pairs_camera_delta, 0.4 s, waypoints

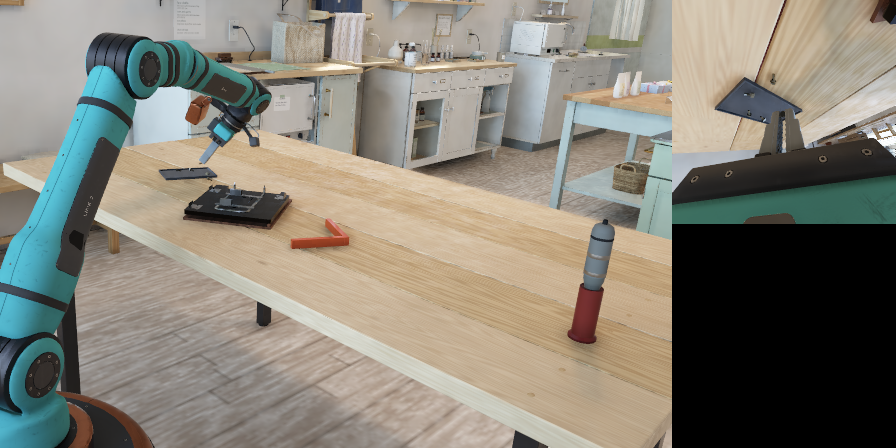R -368 -184 1922, -63 72 28, -7 31 -95, 6. Base. Camera 1297, 7 -94 -32

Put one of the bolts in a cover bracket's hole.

position x=+21 y=+11 z=-49 rotation rx=-5.0 ry=+30.8 rz=+0.5 grip=-6 | base forward=+0 left=+0 turn_left=+0.0
